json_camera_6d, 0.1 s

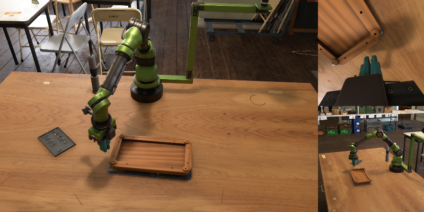R -205 155 1028, -5 75 66, -52 55 -65, 6. Camera 830, 1 -79 -61
{"arm": {"position": [-0.205, 0.155, 1.028], "rotation": [0.850, 0.381, -0.363, -0.524, 0.546, -0.654], "gripper": 0.006}}

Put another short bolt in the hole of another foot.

{"arm": {"position": [-0.182, 0.160, 1.014], "rotation": [0.935, 0.343, -0.094, -0.299, 0.614, -0.730], "gripper": 0.000}}
